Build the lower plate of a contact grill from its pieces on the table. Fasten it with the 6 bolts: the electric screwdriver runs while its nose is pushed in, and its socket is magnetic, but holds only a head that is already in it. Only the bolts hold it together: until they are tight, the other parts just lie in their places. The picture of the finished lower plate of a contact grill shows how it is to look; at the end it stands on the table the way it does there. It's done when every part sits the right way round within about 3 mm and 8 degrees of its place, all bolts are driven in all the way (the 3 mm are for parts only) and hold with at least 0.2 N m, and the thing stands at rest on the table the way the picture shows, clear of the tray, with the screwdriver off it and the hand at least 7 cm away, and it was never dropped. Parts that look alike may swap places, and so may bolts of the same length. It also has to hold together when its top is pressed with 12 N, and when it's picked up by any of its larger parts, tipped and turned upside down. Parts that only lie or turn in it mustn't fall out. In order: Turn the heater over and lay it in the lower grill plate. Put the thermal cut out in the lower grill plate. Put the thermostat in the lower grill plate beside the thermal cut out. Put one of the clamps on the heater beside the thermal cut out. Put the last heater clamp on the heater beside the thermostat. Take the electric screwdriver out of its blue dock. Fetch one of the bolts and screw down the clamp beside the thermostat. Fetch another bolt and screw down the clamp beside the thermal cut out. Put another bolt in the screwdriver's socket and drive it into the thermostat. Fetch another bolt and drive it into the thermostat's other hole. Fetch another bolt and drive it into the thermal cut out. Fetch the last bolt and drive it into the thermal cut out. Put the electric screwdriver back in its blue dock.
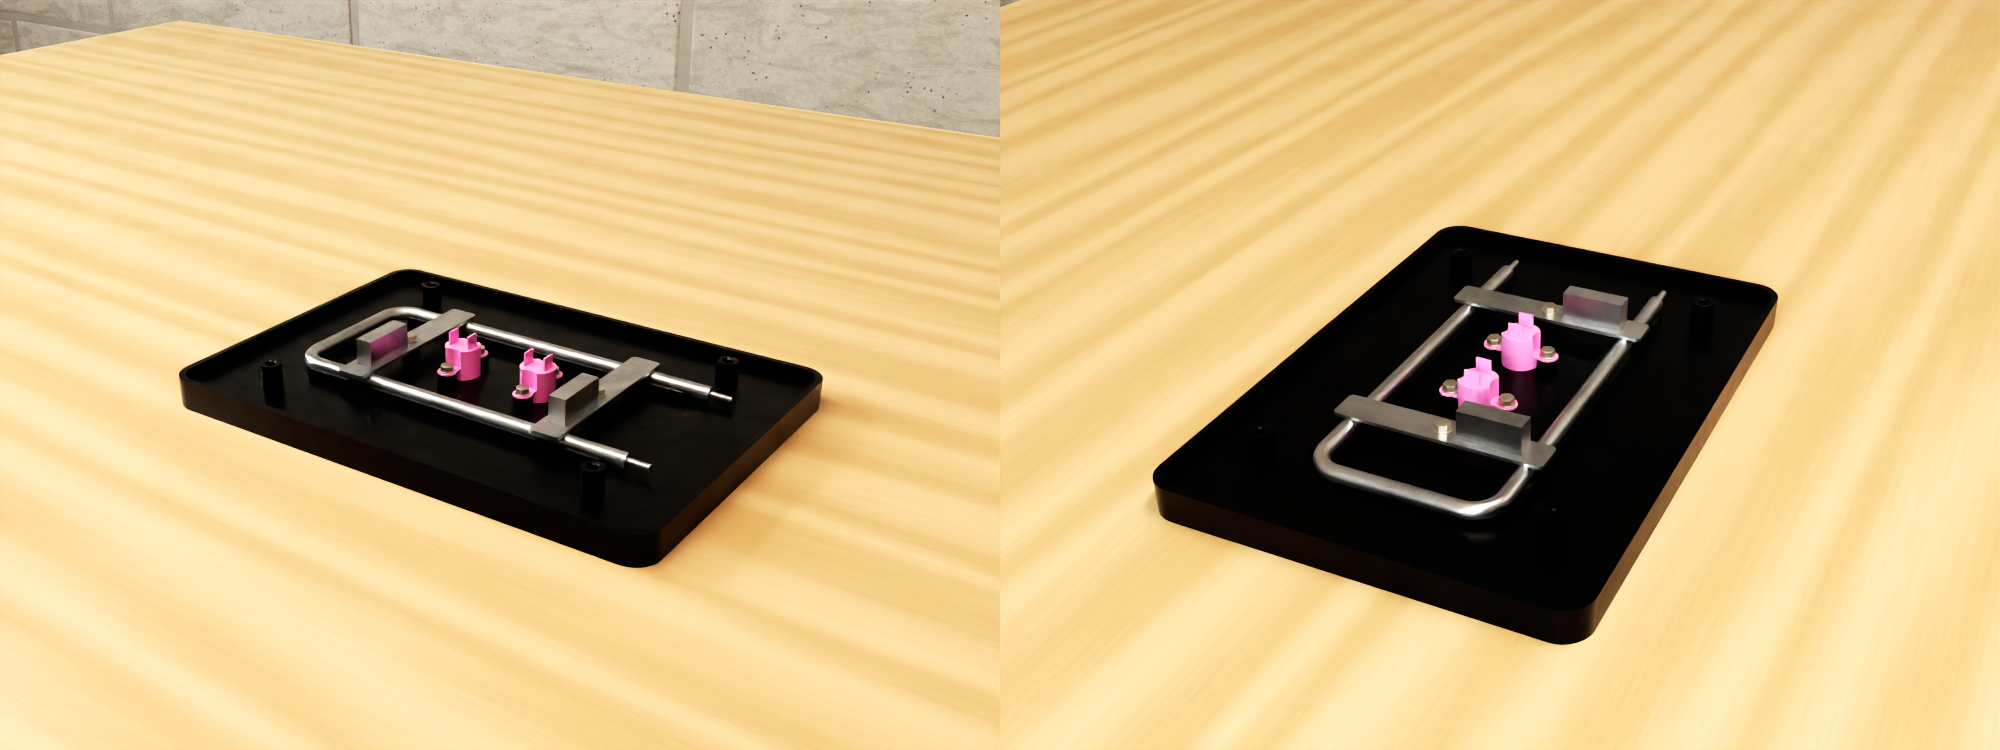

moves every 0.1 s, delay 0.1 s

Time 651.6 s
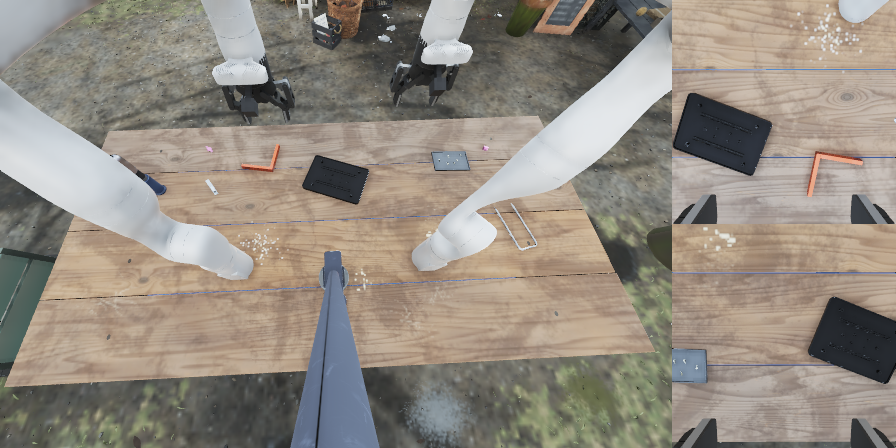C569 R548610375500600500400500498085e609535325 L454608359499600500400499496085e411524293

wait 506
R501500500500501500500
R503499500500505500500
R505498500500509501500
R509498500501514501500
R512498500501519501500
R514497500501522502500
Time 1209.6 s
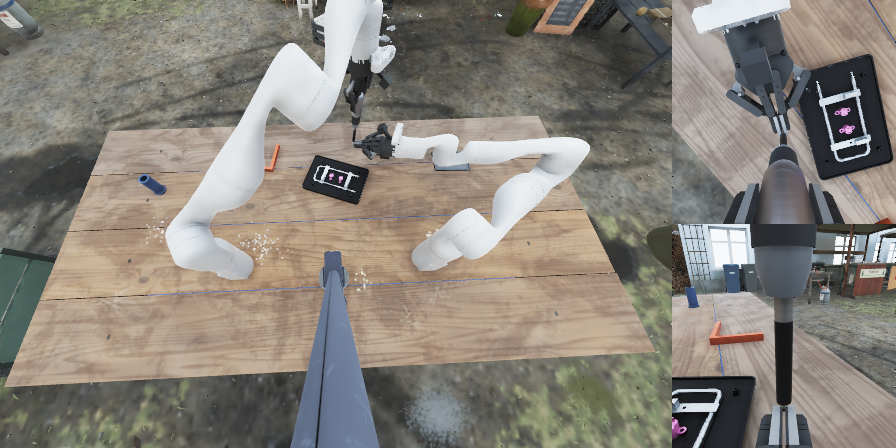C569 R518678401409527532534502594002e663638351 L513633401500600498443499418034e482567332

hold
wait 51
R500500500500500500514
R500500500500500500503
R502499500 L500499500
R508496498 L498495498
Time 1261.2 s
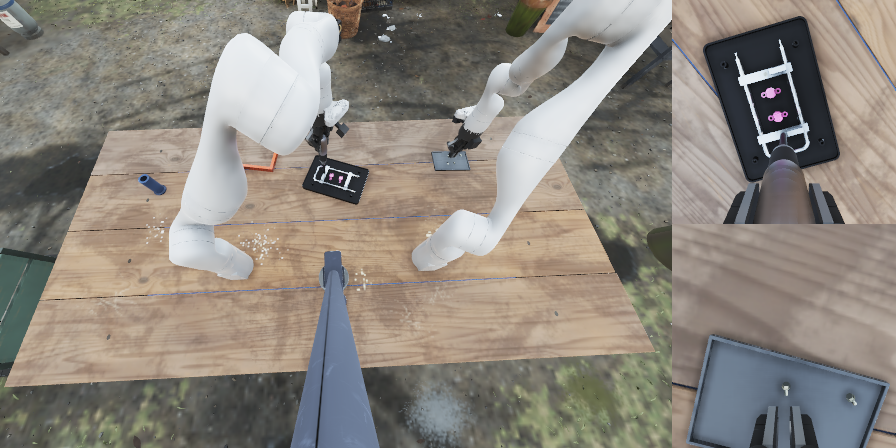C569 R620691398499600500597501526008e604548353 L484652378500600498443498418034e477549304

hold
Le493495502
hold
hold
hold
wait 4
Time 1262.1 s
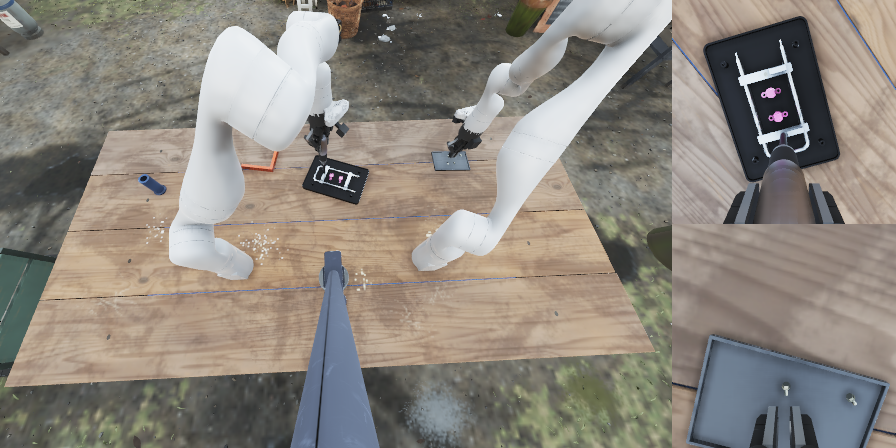C569 R620691398499600500597501526008e604548353 L484652378500600498443499418034e475548305

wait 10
L500501500
L500503500
L500504500
L500503500
hold
L500501500
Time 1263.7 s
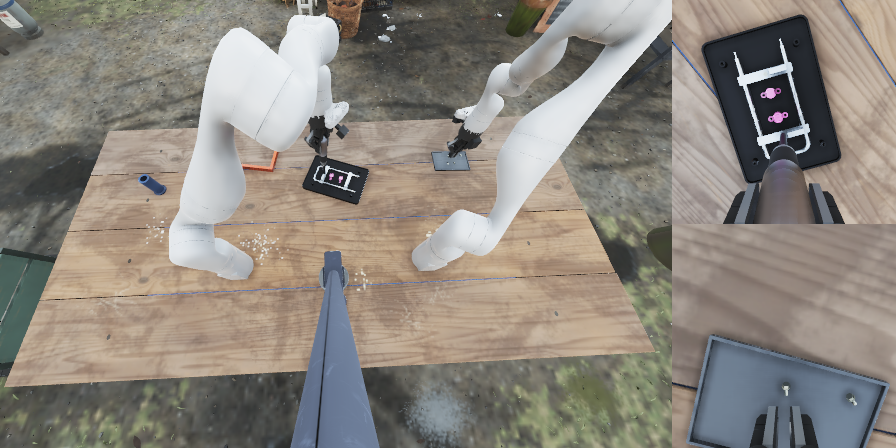C569 R620691398499600500597501526008e604548353 L484654378500600498443499418034e476548305

L501500501
hold
L502501501
hold
hold
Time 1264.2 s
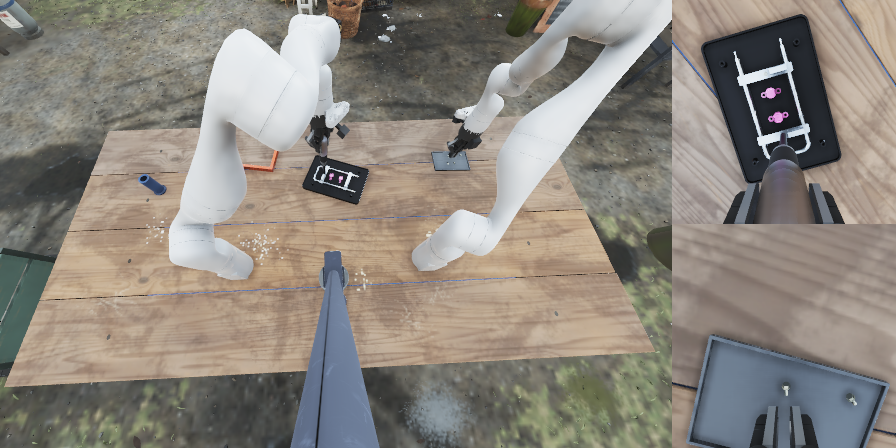C569 R620691398499600500597501526008e604548353 L484654378499600498443498418034e476549306

L501500500
hold
hold
hold
Le494496501
hold
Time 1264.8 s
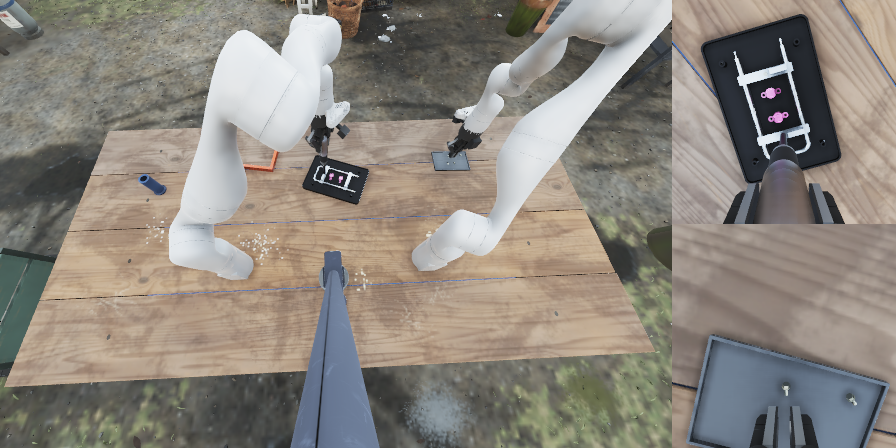C569 R620691398499600500597501526008e604548353 L484654378499600498443498418034e476549306

hold
hold
hold
hold
hold
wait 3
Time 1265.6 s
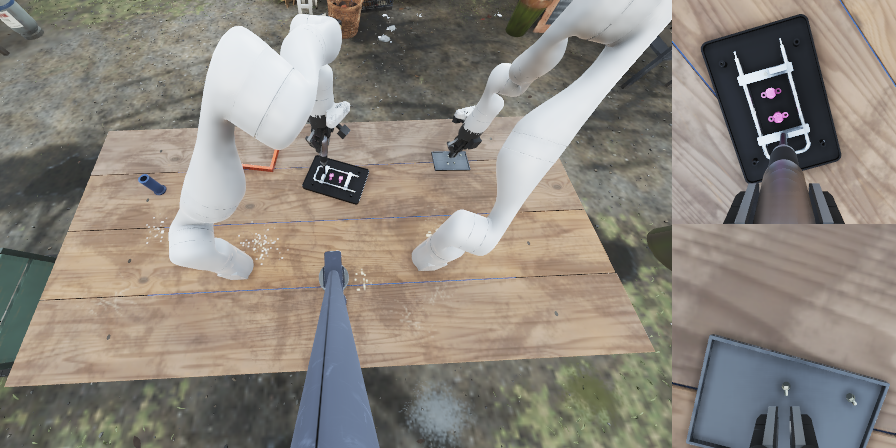C569 R620691398499600500597501526008e604548353 L485654378499600498443498418034e475548306

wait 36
R500501500 L500501500
R500503501 L498501499
R500505501 L497502499
R500506501 L497504499
R500507500 L499505500500500500500
R500507500 L499506500
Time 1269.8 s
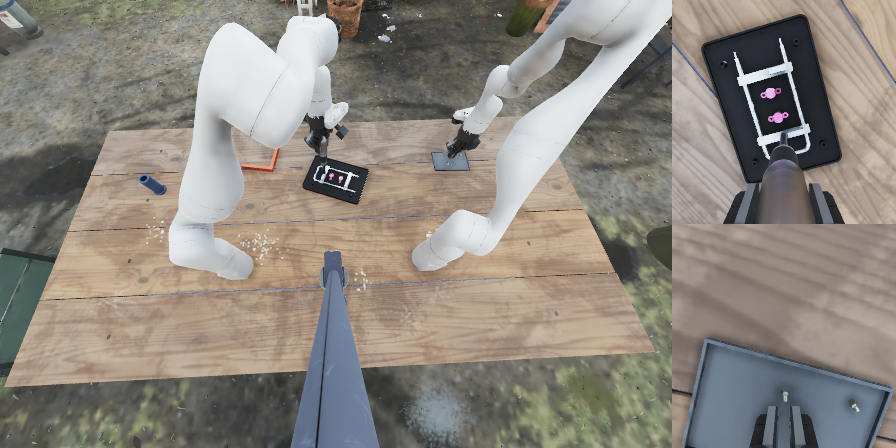C569 R620693399499600500597501526008e605549354 L484654378500600498443499418034e474547306

R500506500
R500505501 L499505500
R500505501
R500504501 L500505500
hold
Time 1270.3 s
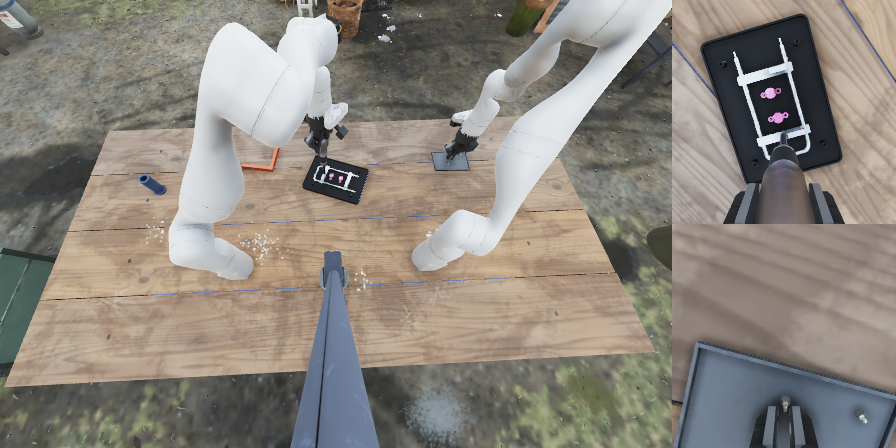C569 R620696399499600500597501526008e606551356 L484655378500600498443499418034e475548306

R500501500 L500505500
R500500500500500500495
L499505499
hold
hold
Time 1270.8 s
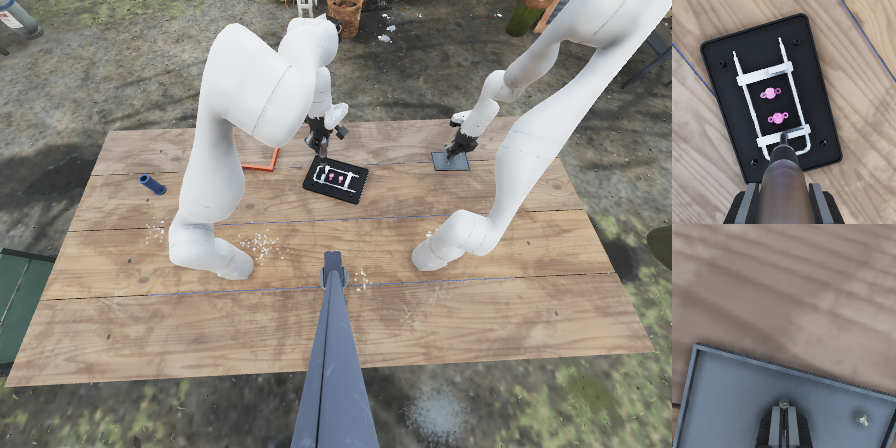C569 R620696399499600500597501526002e606552356 L484655378500600498443499418034e475548306

hold
L499505500
hold
hold
L500504500
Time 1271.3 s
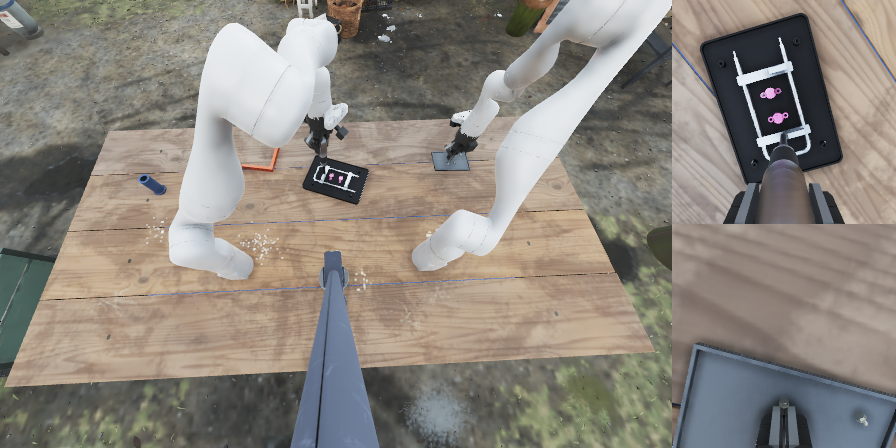C569 R620696399499600500597501526002e606552356 L484655378501600498443499418034e475548306

L500504499
hold
L500505499
hold
hold
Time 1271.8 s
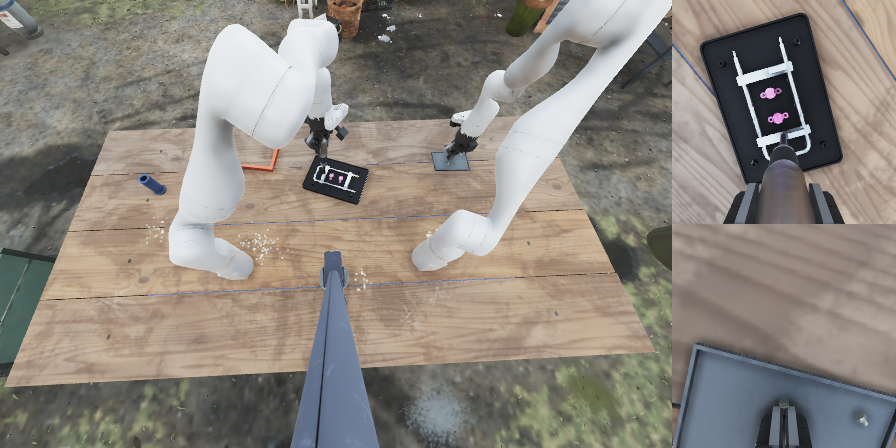C569 R620696399499600500597501526002e606552356 L484656378500600498443499418034e475548306

hold
L499505499
hold
hold
L500504500
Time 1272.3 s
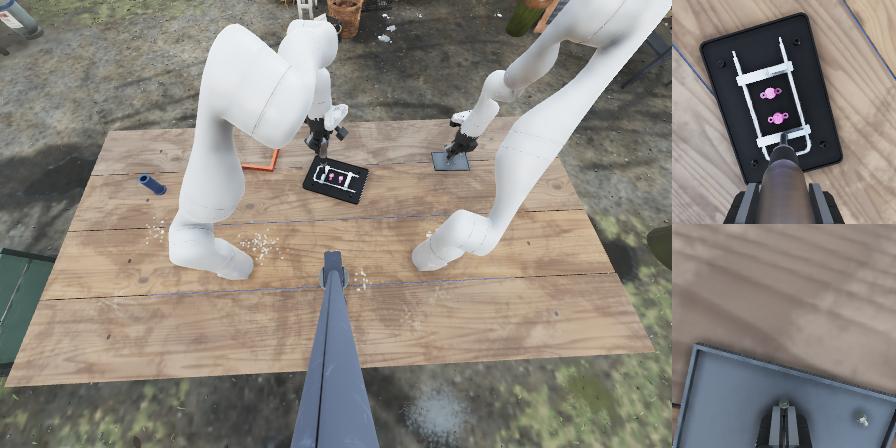C569 R620696399499600500597501526002e606552356 L484656378500600498443499418034e475548306

hold
hold
hold
L500505499
hold
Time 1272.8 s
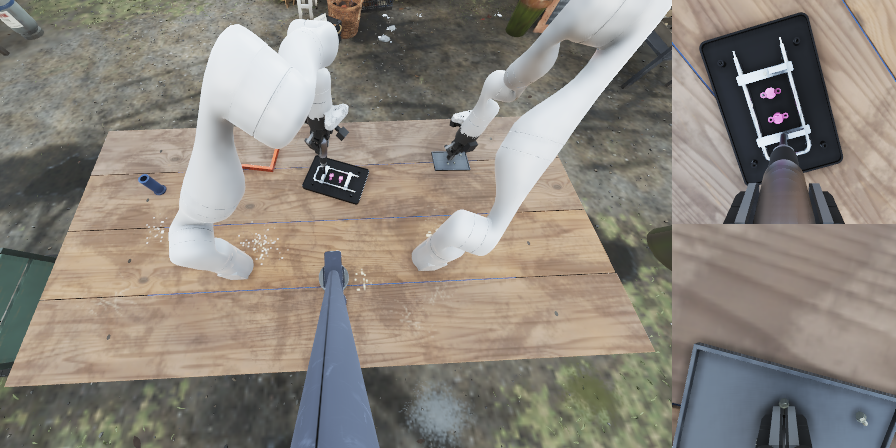C569 R620696399499600500597501526002e606552356 L484656378500600498443499418034e475548306

hold
hold
hold
hold
hold
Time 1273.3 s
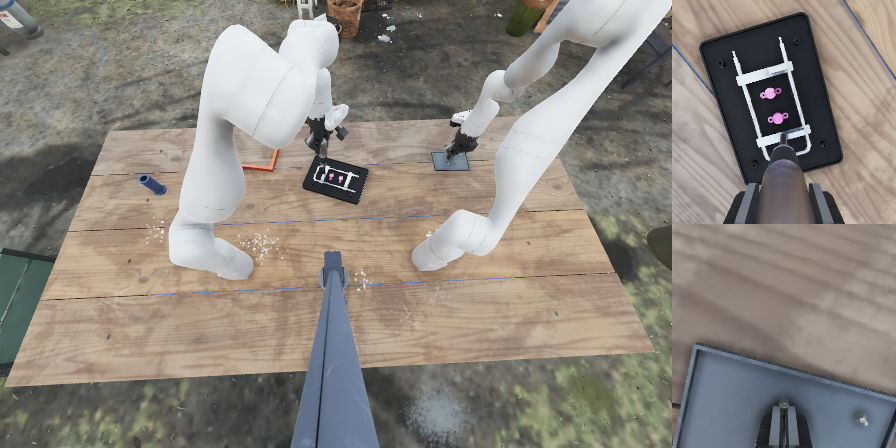C569 R620696399499600500597501526002e606552356 L484656378500600498443499418034e475548306

hold
hold
hold
hold
hold
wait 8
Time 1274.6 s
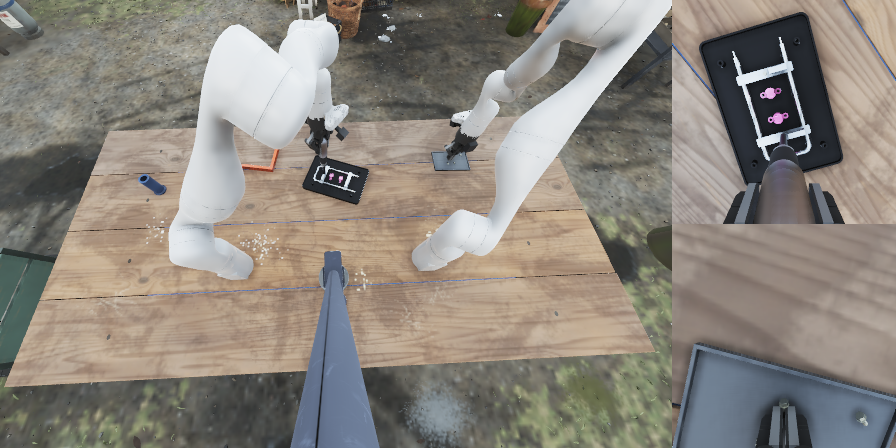C569 R620696399499600500597501526002e606552356 L484656378500600498443499418034e475548306

hold
hold
hold
hold
hold
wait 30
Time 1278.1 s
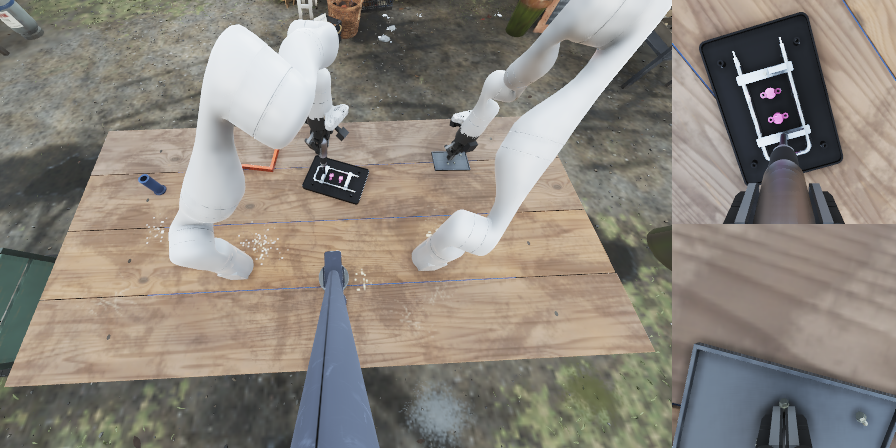C569 R620696399499600500597501526002e606552356 L484656378500600498443499418034e475548306

hold
hold
hold
hold
hold
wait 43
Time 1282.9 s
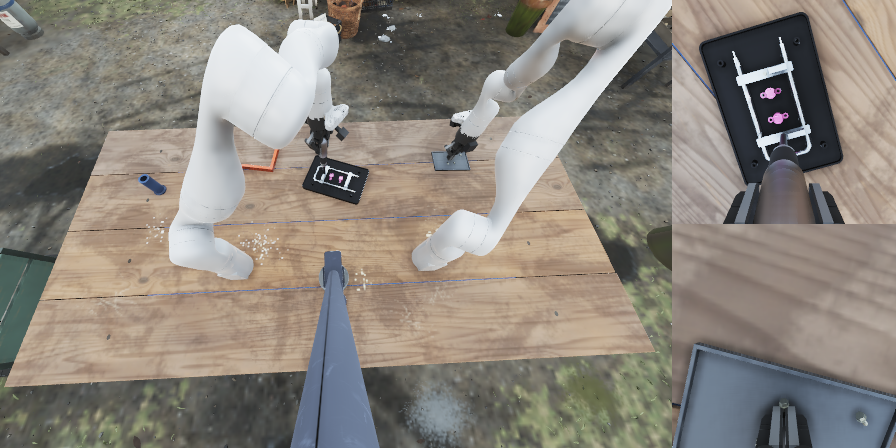C569 R620696399499600500597501526002e606552356 L484656378500600498443499418034e475548306

hold
hold
hold
hold
hold
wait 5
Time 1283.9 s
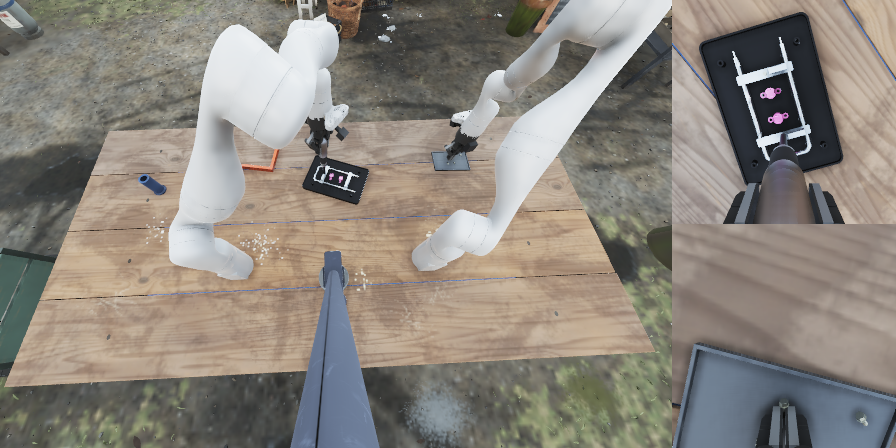C569 R620696399499600500597501526002e606552356 L484656378500600498443499418034e475548306

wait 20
R500499500 L500503499
R500492499 L500497499
R497483500500499501500 L501488500
R485475501501497504500 L506476505
R471473500503494508500 L514464512
R459478499506490513500 L522462522
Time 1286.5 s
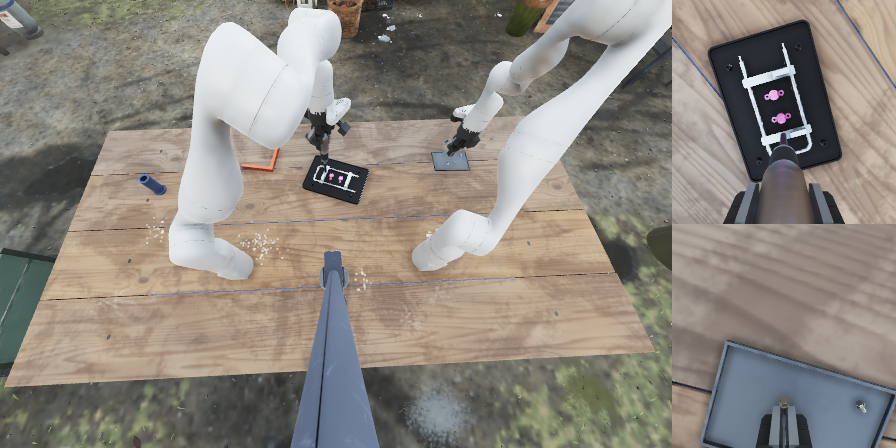C569 R615688399495600502596504529002e605548352 L486649379500600499443499418034e474547305

R454485498508487517500 L529466528
R452490498510486519500 L533469529
R453492499511486519500 L533473527
R455494499511487518500 L531478525
R456494499511488517500 L528482524
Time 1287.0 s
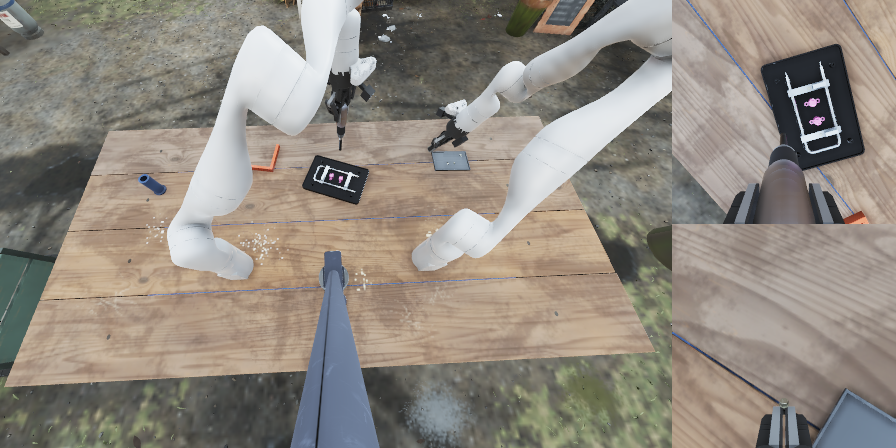C569 R591681398466593513582523553002e617545340 L502633392499600498443498418034e478554317

R456495499512488517500 L525486522
R453496500514488518500 L523489520
R450496501516489518500 L517497513
R448495502517489518500 L509505505
R447495501518490517500 L503507501
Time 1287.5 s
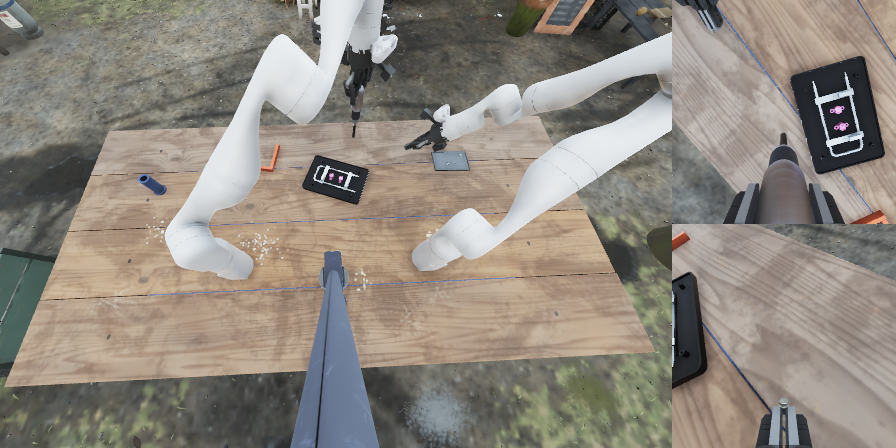C569 R567679399437575522560528575002e640558335 L513628401500600498443498418034e479566335

R446495500518491517500
R446495500519491517500
R447495502520492517500
R449494502519494516500
R451495502518496515500
